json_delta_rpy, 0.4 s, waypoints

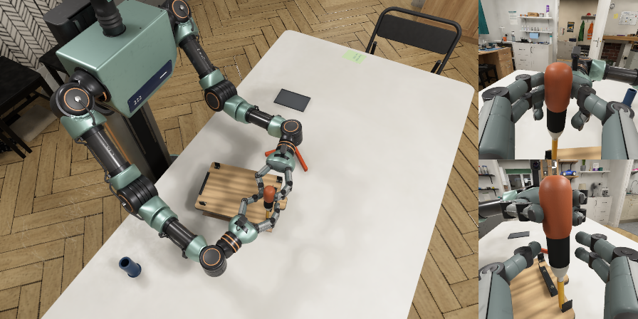R 648 -139 215, 19 98 -2, 98 -19 1, 44, tips 0 -31 146, 12 30 147, -12 30 147. L 648 -128 261, 16 -99 -1, -99 -16 0, 27, tips 0 22 145, 12 -22 146, -12 -22 146. Base. Camera 829 -524 1088, -32 46 -83, 86 51 -5

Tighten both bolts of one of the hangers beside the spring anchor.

{"right": {"position": {"x": 0.6, "y": 0.2, "z": -4.9}, "rotation": {"roll": 0.1, "pitch": 0.0, "yaw": 0.1}, "grip": 0.34, "thumb": {"thumb_x": 0.0, "thumb_y": 2.0, "thumb_z": 0.0}, "index": {"index_x": 0.0, "index_y": -1.4, "index_z": 0.0}, "middle": {"middle_x": 0.0, "middle_y": -1.4, "middle_z": 0.0}}, "left": {"position": {"x": 0.0, "y": 0.3, "z": -4.5}, "rotation": {"roll": -0.1, "pitch": 0.0, "yaw": -0.1}, "grip": 0.10, "thumb": {"thumb_x": 0.0, "thumb_y": -32.8, "thumb_z": -16.8}, "index": {"index_x": 0.0, "index_y": 27.2, "index_z": -12.0}, "middle": {"middle_x": 0.0, "middle_y": 26.0, "middle_z": -11.0}}, "base": {"forward": 0.0, "left": -0.1, "turn_left": 0.0}}
